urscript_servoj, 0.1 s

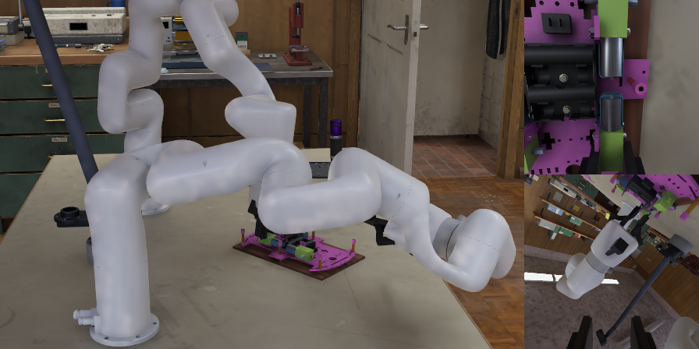R joints -13 75 12 46 54 135 19, 549 -199 171, -71 70 12, -62 -54 -57, 34. L joints 43 10 2 135 11 38 -11, 350 15 60, -12 -5 -99, -72 -68 13, 18. Camera 208 -1636 709, 8 95 -30, 100 -8 0
servoj([-0.2207, 1.3174, 0.2137, 0.7955, 0.9440, 2.3488, 0.3361]) # right
rq_move(158) # right
servoj([0.7471, 0.1817, 0.0370, 2.3516, 0.1893, 0.6649, -0.1917]) # left
rq_move(203) # left

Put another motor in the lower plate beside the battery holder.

servoj([-0.2211, 1.3156, 0.2132, 0.7984, 0.9441, 2.3474, 0.3353]) # right
servoj([0.7463, 0.1903, 0.0378, 2.3505, 0.1910, 0.6597, -0.1946]) # left
rq_move(230) # left
